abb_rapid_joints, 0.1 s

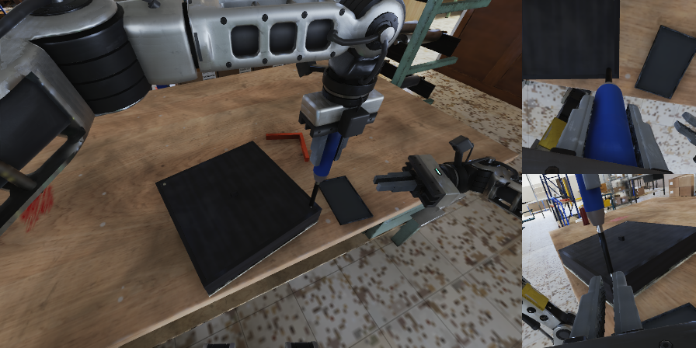R joints 33 59 -49 69 -25 86 -109, 421 -271 901, 0 99 -10, 100 0 0, 10. L joints 98 -10 -91 69 -82 91 -82, 414 -125 992, 0 0 -100, 34 -94 0, 31. Torso joints 402. Base. Head -1 48. Camera 119 -1 1273, 67 -1 -75, -1 -100 0
T_ROB_R: MoveAbsJ [32.7,59.3,-48.5,68.5,-25.2,85.7,-108.9], vmax, fine, tool0;
T_ROB_R: g_MoveTo 9.6;
T_ROB_L: MoveAbsJ [97.7,-9.6,-90.6,68.8,-82.2,90.8,-81.6], vmax, fine, tool0;
T_ROB_L: g_MoveTo 31.3;
Set_torso [402.2];
Set_base [0.0,0.0,0.0];
Set_head [-0.8,48.2];

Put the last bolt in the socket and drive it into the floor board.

T_ROB_R: MoveAbsJ [32.6,59.3,-48.5,68.6,-25.2,85.7,-108.9], vmax, fine, tool0;
T_ROB_R: g_MoveTo 9.8;
T_ROB_L: MoveAbsJ [97.7,-9.6,-90.6,68.8,-82.1,91.0,-81.5], vmax, fine, tool0;
T_ROB_L: g_MoveTo 0.5;
Set_base [0.0,0.1,0.0];
